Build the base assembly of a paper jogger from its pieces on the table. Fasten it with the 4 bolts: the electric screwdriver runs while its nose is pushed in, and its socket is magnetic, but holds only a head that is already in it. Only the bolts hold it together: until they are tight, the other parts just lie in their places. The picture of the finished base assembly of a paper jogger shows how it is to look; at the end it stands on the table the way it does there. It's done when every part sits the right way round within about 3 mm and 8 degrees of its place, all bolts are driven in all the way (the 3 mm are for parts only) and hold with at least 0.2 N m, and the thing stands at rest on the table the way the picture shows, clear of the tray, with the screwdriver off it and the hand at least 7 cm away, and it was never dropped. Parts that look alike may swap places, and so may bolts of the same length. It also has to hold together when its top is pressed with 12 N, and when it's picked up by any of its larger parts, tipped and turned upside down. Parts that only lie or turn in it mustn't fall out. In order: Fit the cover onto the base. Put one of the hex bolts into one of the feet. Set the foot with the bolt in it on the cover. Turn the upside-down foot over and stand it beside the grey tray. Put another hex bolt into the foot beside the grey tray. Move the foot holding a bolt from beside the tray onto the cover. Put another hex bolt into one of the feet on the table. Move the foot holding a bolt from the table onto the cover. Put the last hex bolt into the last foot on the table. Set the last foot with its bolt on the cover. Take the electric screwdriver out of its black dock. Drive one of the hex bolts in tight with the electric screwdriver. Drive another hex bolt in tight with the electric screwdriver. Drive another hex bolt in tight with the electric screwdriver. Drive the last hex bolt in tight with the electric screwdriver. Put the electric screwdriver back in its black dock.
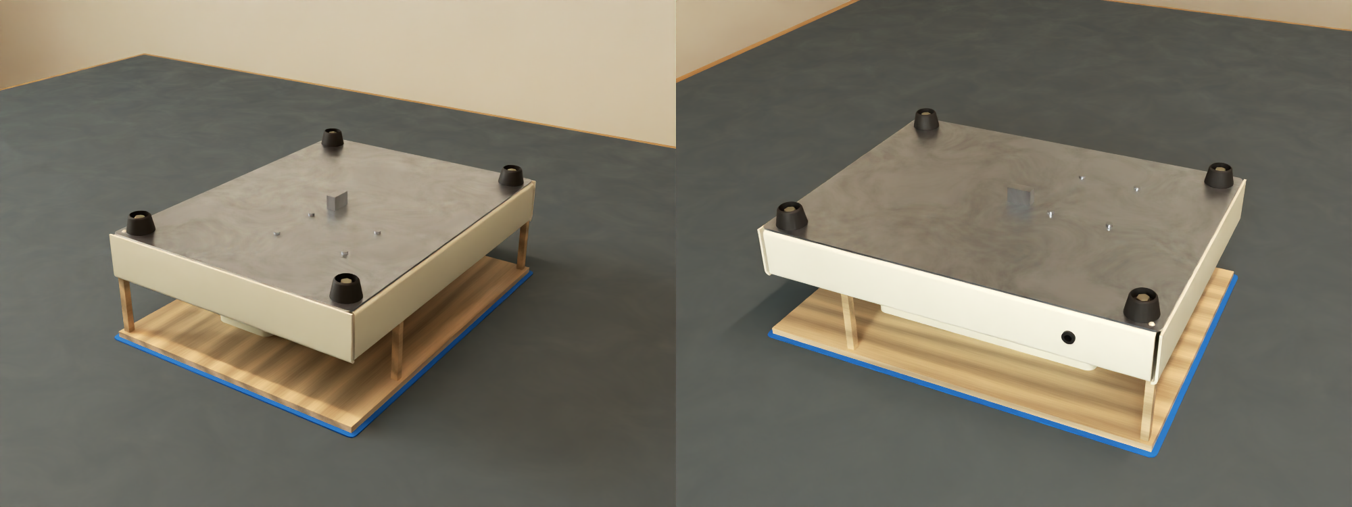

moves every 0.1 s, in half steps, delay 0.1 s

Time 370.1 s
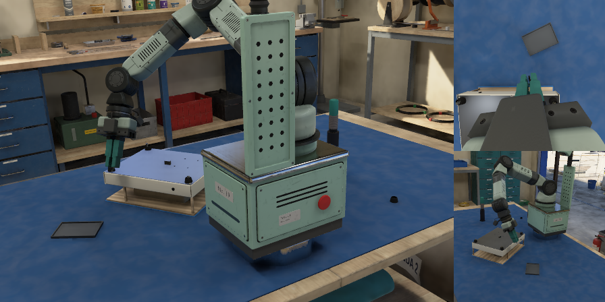C520 R418620562485590459405499532008e492520588

R583482575515532492500
R586484567515532490500
R591488558515530490500
R594490556515530490500
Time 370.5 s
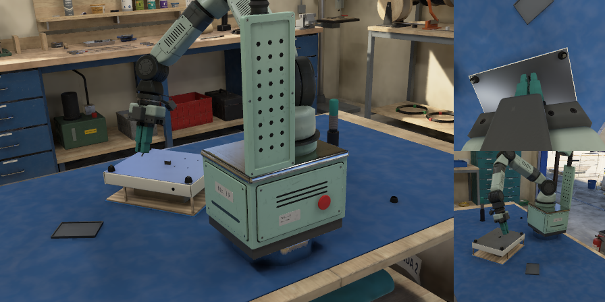C520 R436616578482595473416499554008e506506584

R598494555513532488500
R602498551512532486500
R605500546512532486500
R604502540510530486500
